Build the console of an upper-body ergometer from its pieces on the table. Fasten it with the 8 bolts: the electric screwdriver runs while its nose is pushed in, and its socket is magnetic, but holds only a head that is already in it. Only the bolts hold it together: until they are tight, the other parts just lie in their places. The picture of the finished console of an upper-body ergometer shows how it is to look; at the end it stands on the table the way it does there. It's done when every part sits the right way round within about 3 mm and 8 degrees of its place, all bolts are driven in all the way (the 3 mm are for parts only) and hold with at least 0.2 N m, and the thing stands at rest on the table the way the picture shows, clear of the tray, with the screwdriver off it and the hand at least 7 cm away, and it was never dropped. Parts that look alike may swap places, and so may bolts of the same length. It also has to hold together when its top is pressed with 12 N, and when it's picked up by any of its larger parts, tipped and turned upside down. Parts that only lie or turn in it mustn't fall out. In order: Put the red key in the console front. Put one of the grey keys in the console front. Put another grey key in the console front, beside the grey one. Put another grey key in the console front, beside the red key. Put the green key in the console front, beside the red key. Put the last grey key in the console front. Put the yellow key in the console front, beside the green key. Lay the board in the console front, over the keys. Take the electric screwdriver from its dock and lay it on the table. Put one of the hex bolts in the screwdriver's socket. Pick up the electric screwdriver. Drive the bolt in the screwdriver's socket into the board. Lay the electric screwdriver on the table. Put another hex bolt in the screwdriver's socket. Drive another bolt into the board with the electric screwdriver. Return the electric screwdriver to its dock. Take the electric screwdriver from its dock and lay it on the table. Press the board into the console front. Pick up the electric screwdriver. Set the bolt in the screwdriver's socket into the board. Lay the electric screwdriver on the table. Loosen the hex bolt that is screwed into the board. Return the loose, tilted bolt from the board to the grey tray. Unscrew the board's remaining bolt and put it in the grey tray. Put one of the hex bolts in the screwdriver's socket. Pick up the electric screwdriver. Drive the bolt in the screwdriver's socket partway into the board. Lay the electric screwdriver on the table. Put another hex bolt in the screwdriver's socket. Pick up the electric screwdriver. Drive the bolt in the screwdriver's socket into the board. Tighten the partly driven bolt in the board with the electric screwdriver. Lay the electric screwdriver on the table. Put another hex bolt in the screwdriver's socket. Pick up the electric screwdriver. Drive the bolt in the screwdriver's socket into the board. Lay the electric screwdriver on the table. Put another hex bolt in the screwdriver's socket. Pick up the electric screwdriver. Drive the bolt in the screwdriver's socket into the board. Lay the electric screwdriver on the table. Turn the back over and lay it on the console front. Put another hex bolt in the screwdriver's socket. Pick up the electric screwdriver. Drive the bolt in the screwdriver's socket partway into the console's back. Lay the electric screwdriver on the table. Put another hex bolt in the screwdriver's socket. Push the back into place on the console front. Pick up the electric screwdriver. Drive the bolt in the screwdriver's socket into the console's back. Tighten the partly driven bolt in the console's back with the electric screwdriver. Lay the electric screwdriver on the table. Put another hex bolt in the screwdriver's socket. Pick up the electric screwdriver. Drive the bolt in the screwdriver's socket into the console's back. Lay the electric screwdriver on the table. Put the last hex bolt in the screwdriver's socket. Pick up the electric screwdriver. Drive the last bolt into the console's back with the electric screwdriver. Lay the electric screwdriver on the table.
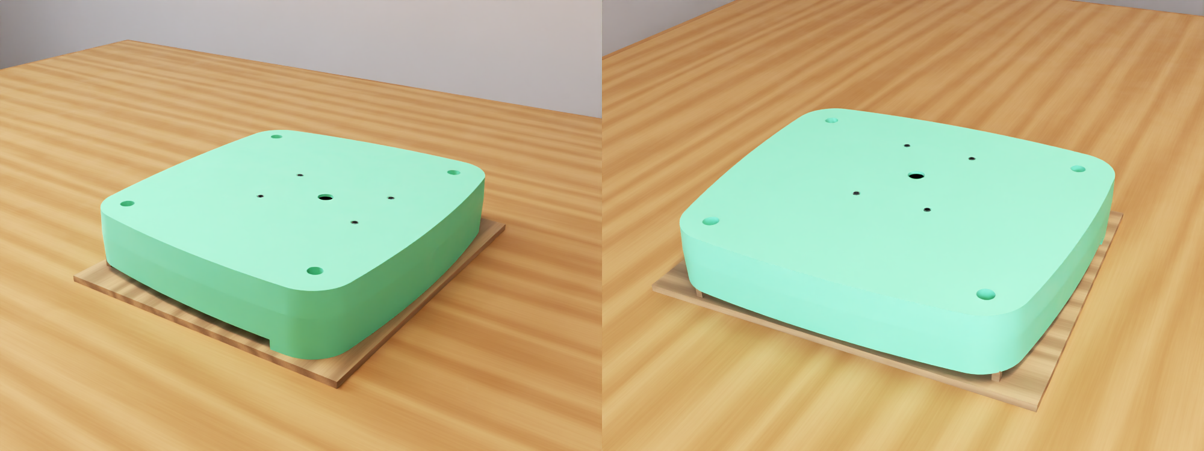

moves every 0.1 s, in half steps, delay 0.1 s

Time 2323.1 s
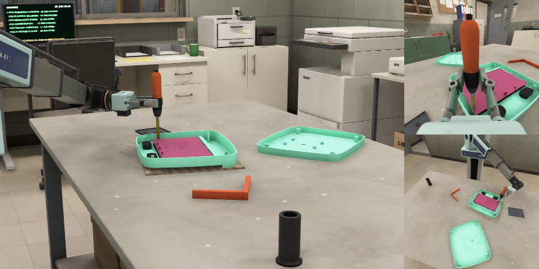C513 R464580697595499470470498405029e402573691

R502506499
hold
hold
hold
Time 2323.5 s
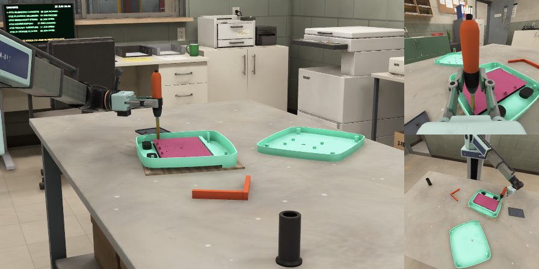C513 R464580697595499470470498405029e402573691

hold
hold
hold
hold
